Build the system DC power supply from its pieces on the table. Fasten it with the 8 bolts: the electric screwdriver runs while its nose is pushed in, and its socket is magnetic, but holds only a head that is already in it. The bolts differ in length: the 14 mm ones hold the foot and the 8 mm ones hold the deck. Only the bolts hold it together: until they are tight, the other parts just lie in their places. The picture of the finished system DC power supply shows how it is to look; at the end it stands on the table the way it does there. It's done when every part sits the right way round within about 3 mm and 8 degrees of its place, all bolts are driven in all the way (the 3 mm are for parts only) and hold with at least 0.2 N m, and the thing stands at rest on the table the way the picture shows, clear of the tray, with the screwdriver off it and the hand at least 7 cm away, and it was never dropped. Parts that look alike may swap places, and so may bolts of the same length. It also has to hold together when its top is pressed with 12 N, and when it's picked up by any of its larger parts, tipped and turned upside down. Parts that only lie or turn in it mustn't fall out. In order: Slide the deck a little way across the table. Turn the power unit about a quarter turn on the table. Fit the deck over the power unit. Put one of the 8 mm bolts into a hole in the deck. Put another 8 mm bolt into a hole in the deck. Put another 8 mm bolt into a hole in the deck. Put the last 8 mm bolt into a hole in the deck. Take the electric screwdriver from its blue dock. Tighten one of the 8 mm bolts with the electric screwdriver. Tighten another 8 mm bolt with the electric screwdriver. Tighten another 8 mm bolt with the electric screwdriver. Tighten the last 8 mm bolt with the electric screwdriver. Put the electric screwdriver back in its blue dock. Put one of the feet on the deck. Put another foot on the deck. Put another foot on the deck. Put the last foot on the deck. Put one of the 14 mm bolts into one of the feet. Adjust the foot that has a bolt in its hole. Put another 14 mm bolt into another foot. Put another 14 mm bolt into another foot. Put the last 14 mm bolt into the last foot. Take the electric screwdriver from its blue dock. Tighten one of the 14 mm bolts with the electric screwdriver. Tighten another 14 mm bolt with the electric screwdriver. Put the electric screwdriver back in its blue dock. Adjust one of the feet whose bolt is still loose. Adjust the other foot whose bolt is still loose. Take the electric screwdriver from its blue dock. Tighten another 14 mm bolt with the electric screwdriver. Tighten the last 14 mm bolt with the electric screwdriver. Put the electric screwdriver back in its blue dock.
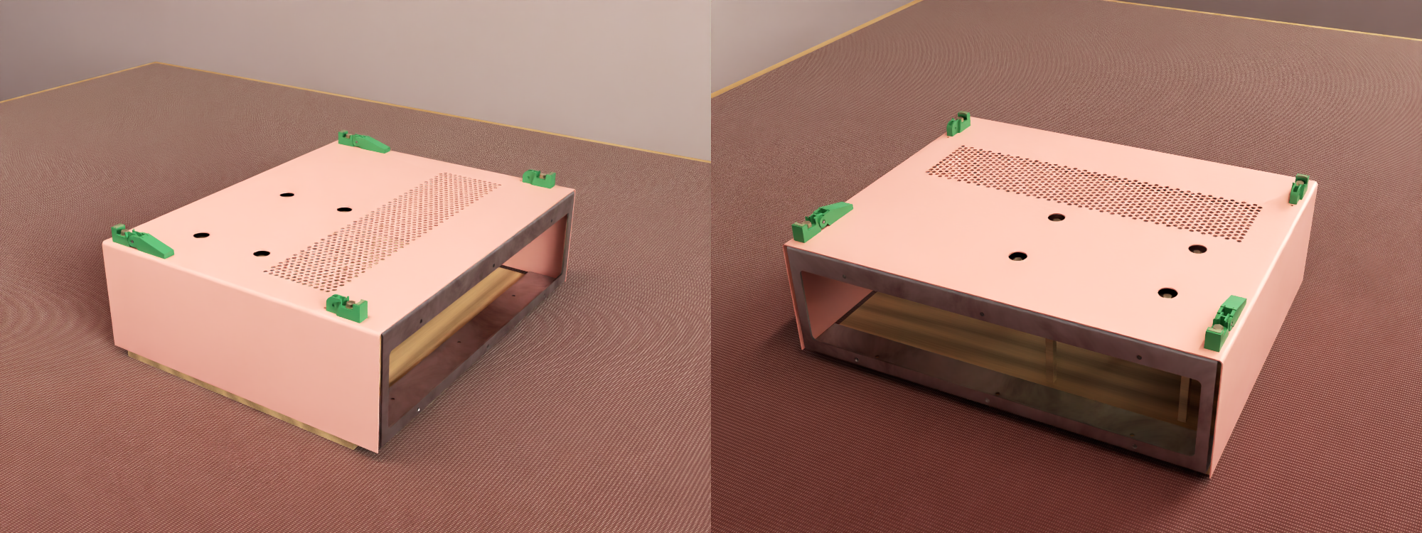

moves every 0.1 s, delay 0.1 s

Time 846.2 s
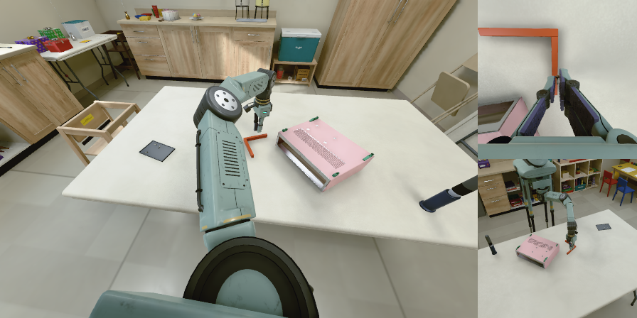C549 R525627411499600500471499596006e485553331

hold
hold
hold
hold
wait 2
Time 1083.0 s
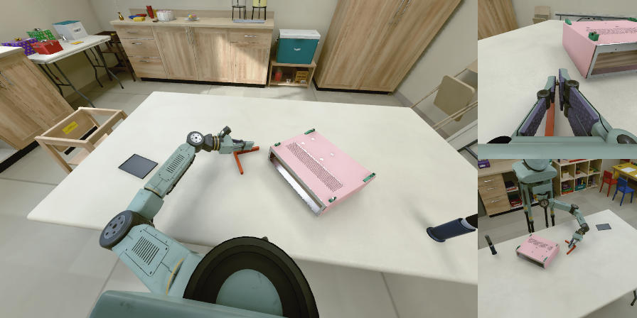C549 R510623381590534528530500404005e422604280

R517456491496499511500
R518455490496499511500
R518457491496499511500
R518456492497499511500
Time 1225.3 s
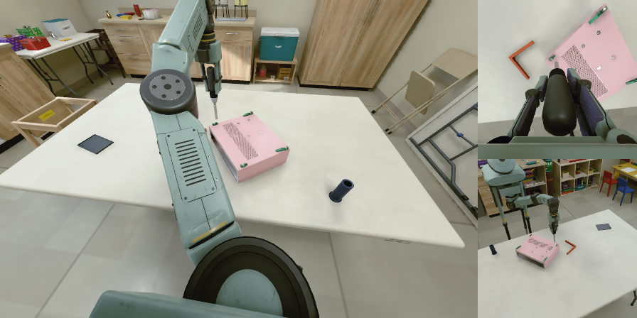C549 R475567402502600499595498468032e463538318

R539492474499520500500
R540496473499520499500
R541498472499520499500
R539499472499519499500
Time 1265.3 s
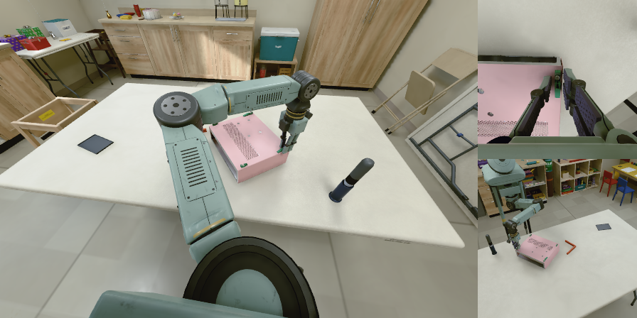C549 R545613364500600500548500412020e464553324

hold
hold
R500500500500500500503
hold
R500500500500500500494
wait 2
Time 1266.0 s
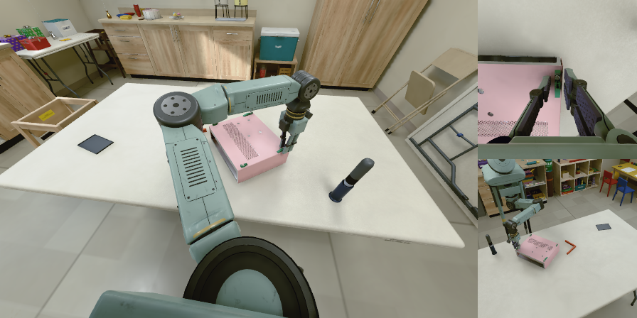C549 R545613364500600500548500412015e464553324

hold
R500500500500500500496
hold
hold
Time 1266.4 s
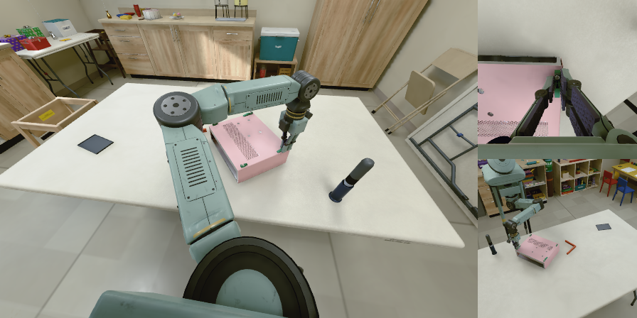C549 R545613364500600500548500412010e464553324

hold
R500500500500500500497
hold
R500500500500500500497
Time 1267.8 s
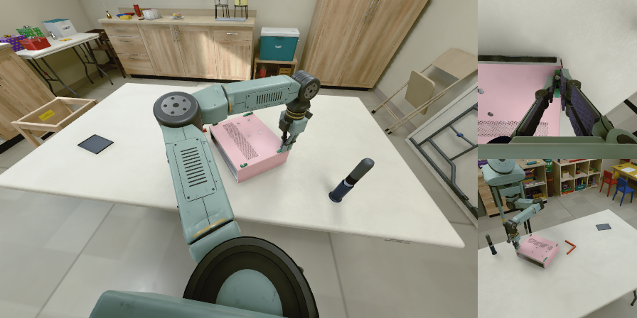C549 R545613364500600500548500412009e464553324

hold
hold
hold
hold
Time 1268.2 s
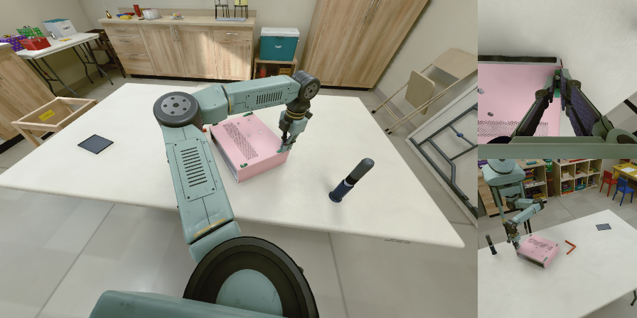C549 R545613364500600500548500412009e464553324

hold
hold
hold
hold
hold
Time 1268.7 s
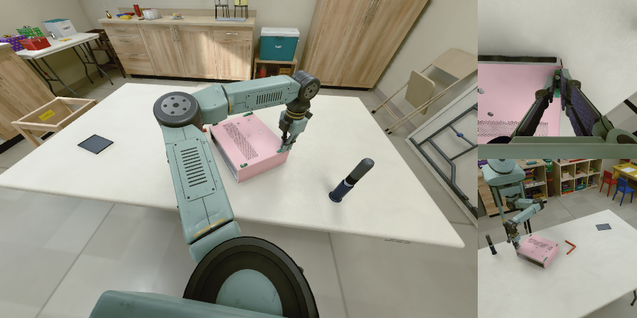C549 R545613364500600500548500412009e464553324

hold
hold
hold
hold
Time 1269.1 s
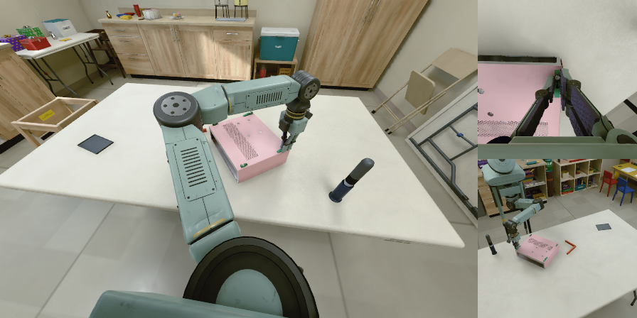C549 R545613364500600500548500412009e464553324

hold
hold
hold
hold
hold
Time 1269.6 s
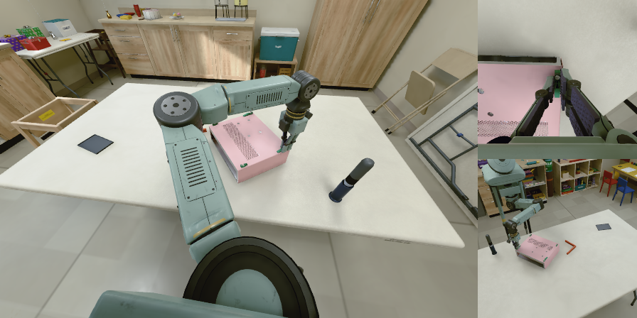C549 R545613364500600500548500412009e464553324

hold
hold
hold
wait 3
R501500501
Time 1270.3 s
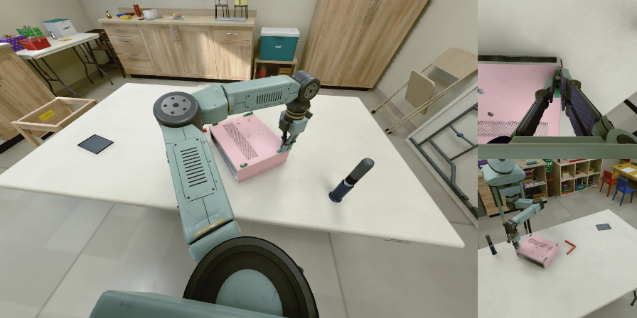C549 R545613364500600500548500412009e464553324

hold
hold
R500500501
hold
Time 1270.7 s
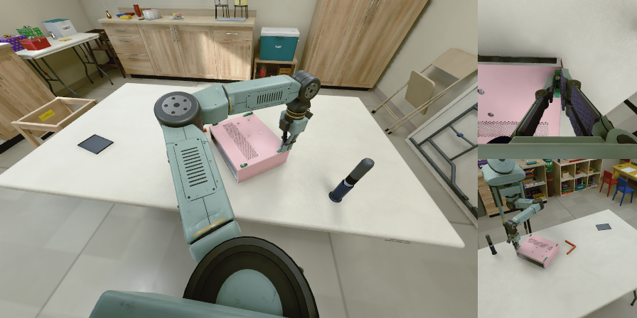C549 R545613365500600499548500412009e465553324

hold
hold
hold
hold
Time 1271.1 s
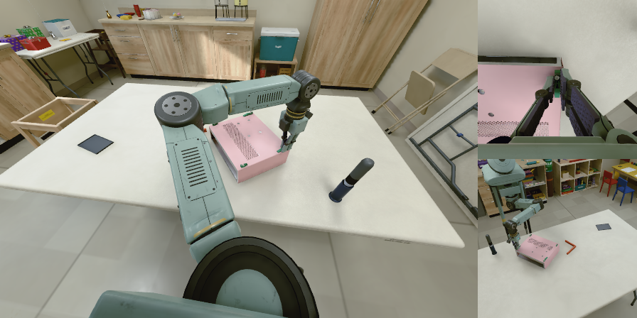C549 R545613365500600499548500412009e465553324

hold
hold
hold
hold
hold
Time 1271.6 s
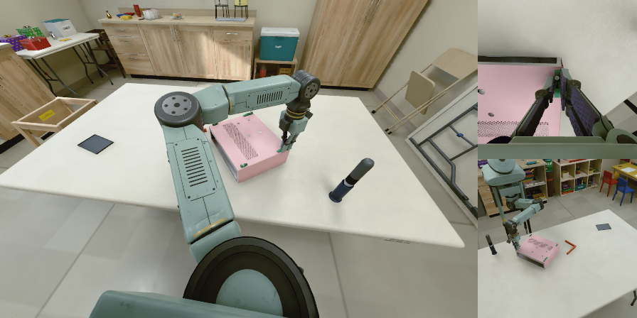C549 R545613365500600499548500412009e465553324

hold
hold
hold
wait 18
R500500500
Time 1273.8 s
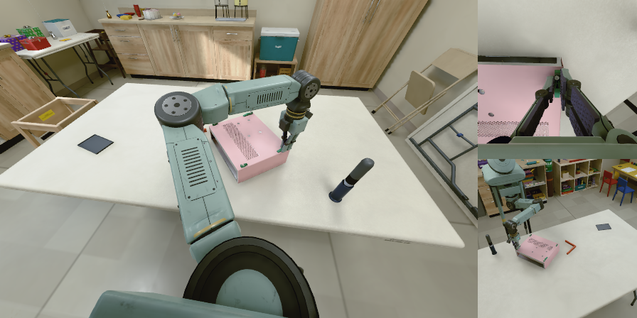C549 R545613365500600499548500412009e465553324

R500500499
hold
hold
hold
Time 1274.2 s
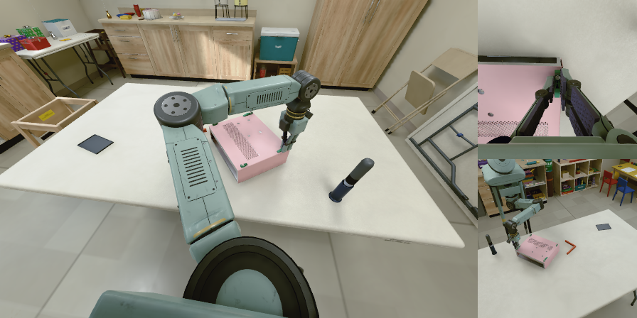C549 R545613365500600500548500413009e464553324

hold
hold
hold
hold
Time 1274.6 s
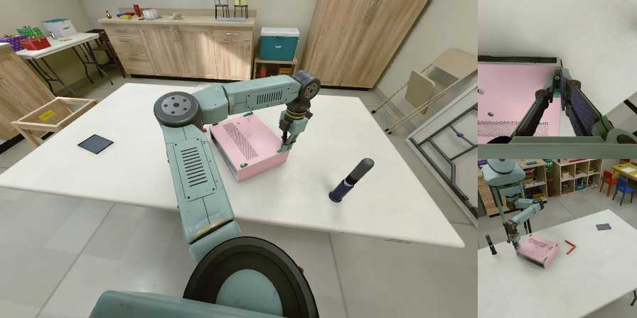C549 R545613365500600500548500412009e464553324

hold
hold
hold
hold
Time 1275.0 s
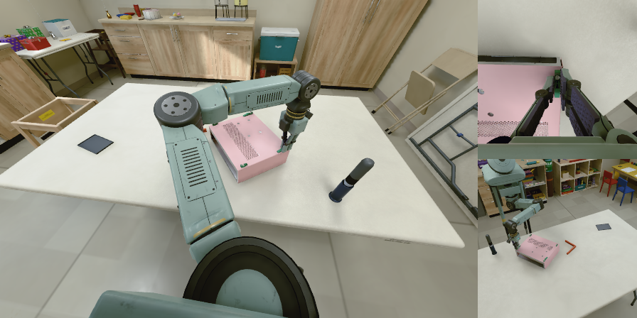C549 R545613365500600500548500412009e464553324

hold
hold
hold
hold
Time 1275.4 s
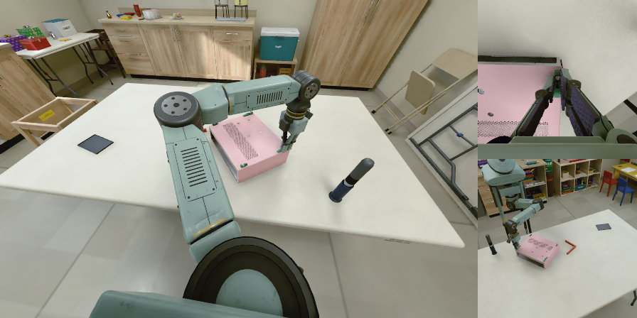C549 R545613365500600500548500412009e464553324

hold
hold
hold
hold
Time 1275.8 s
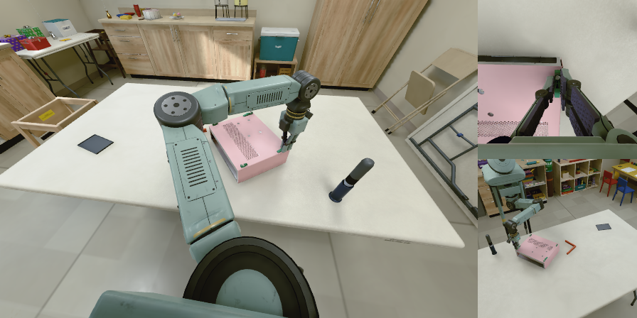C549 R545613365500600500548500412009e464553324

hold
hold
hold
hold
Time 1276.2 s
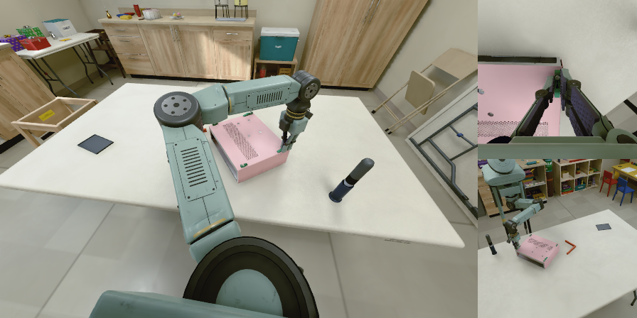C549 R545613365500600500548500412009e464553324

hold
hold
hold
hold
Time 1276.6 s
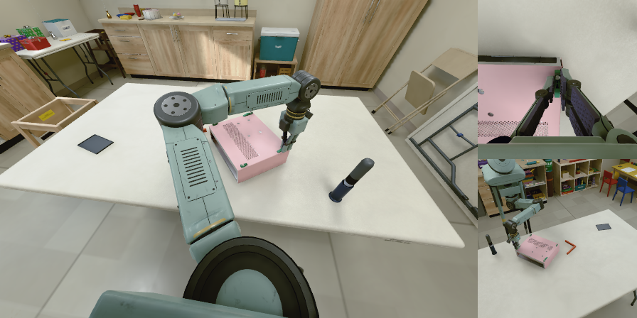C549 R545613365500600500548500412009e464553324

hold
hold
hold
R500500500500500500509
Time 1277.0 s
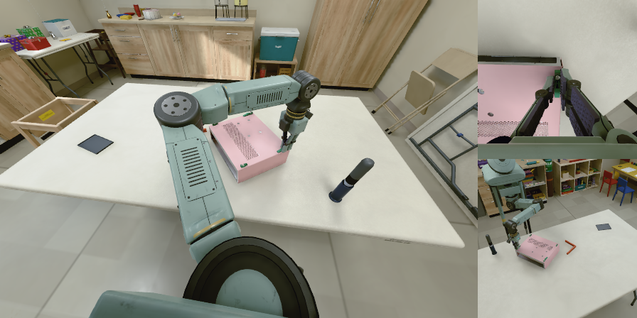C549 R545613365500600500548500412009e464553324

hold
hold
hold
R500500500500500500504
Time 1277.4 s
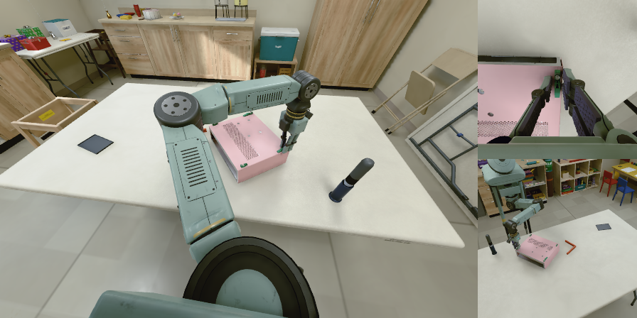C549 R545613365500600500548500412018e464553324

R500496500
R500491500500500500503
R500488500
R500489500
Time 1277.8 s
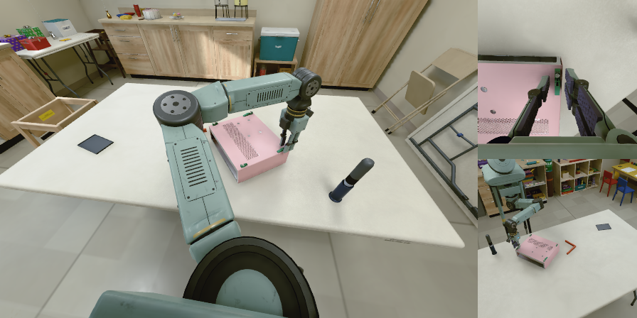C549 R545609364500600500548500412026e465551324

R500493501
hold
hold
hold
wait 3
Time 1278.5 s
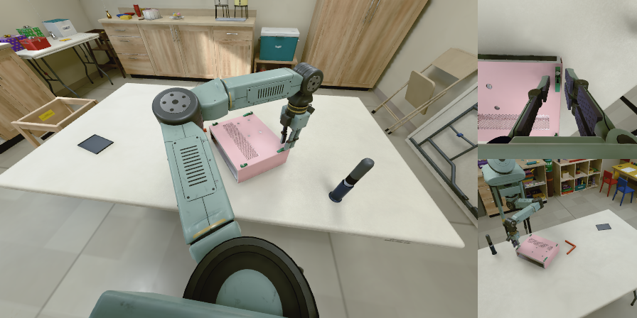C549 R545608365500600500548500412026e465551324

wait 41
R500497500
R500493500
R500488499
R500485499
R500486500
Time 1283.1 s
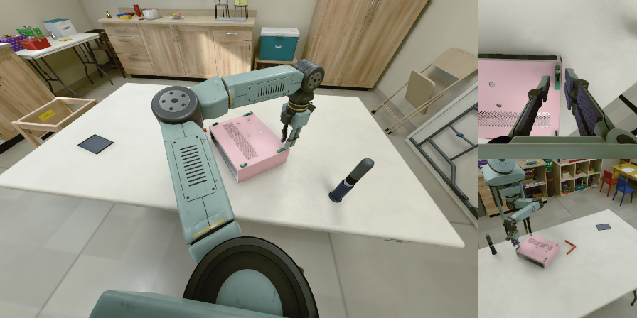C549 R545604364500600500548500412026e465548323

R500490500
R500495500
R500498500
hold
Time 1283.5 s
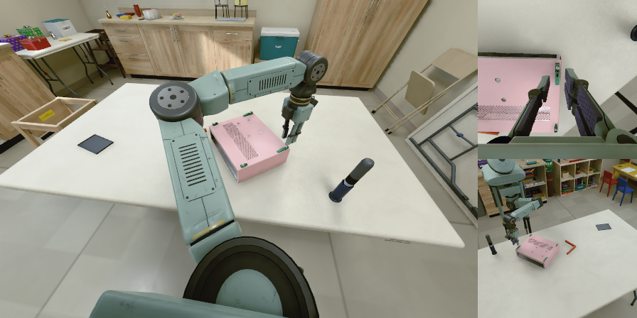C549 R545600365500600500548500413026e465547323

hold
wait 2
B502500500
B512501500
B526502500
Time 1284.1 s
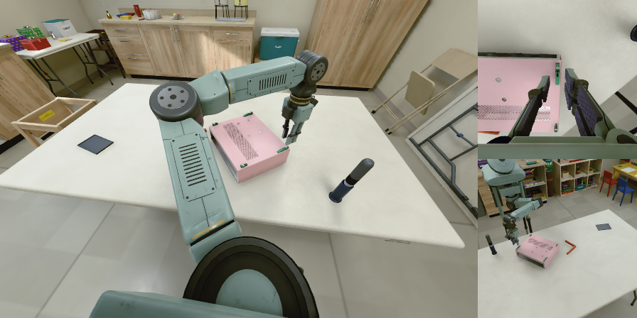C549 R545600365500600500548500412026e465547324

B536503500
B535503501
B522502501
hold
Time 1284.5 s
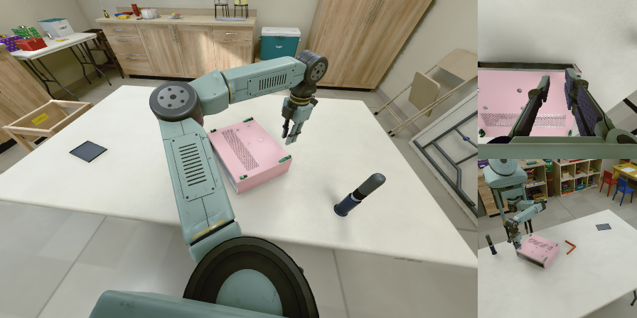C550 R545600364500600499548499413026e465547322

hold
hold
hold
hold
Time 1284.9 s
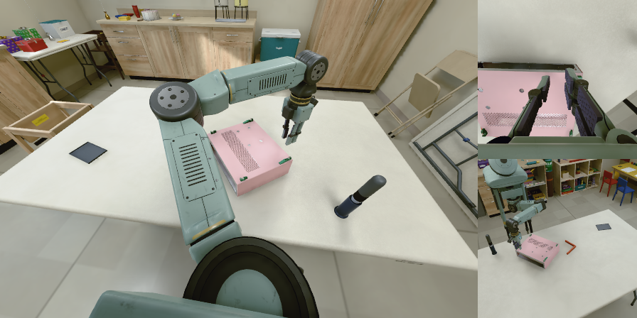C549 R545600364500600500548500412026e465547323

hold
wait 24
R499500502500500500504
R495501506
R491501512
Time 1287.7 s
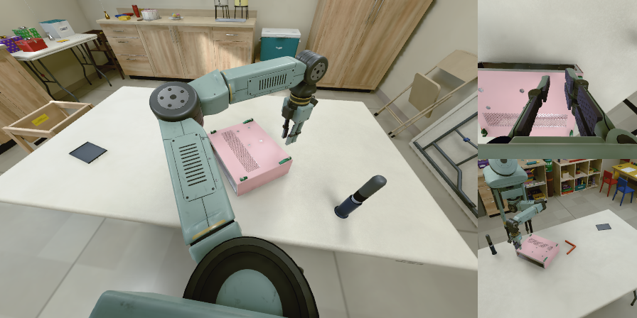C549 R545600365500600500548500412027e465547323

R486502520
R482503526
R477504532
R475505536500500500506
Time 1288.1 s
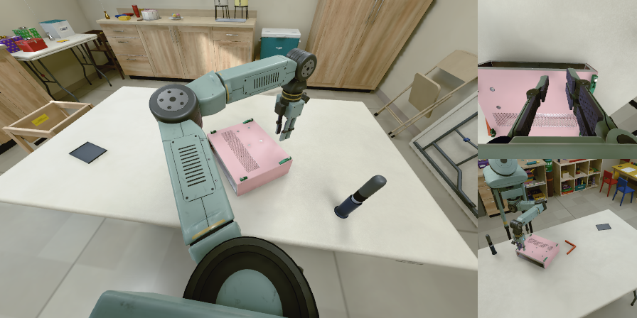C549 R538601375500600499548499412030e464549323

R474505539
R475506539501500500503
R475506538
R476506537501500501503
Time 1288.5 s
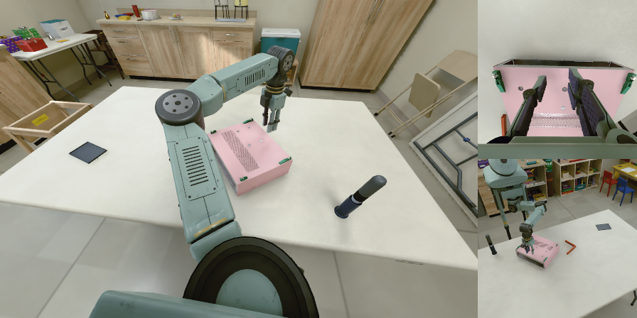C549 R526603392500600499549499413038e467553325

R476506536
R477505535
R479504531
R483503524501501500503
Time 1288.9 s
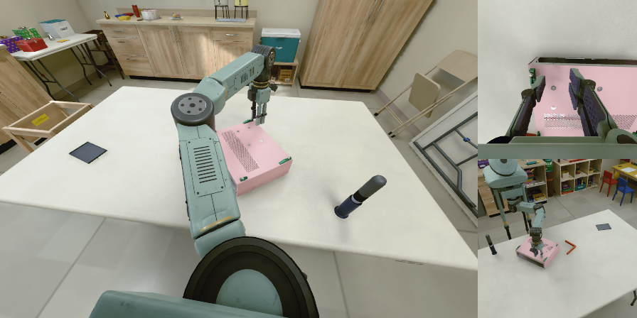C549 R516606407500600499549499413041e475556329

R488502517
R493500512
R497500506
hold
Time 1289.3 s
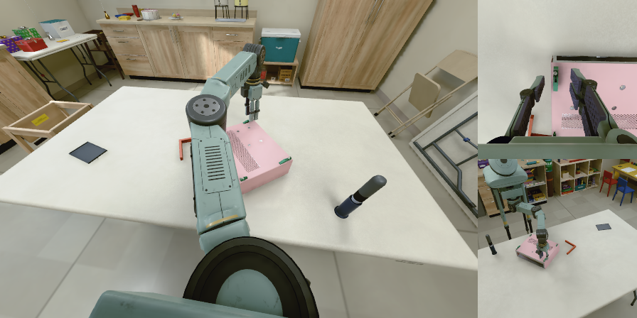C549 R511606414500600499548499412044e479557331

hold
hold
hold
hold
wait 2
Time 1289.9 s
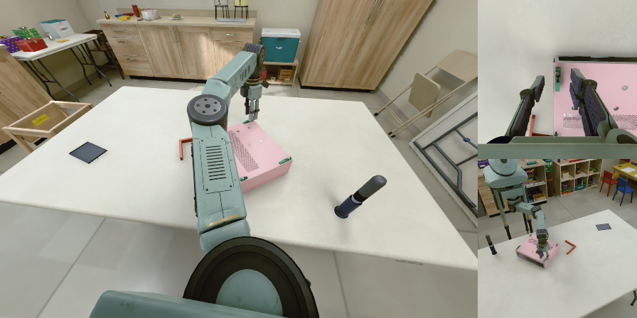C549 R511607414500600499548500412044e479557330

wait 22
R500500500500500500495
R500503500
R499507500
R499510499
R499509499
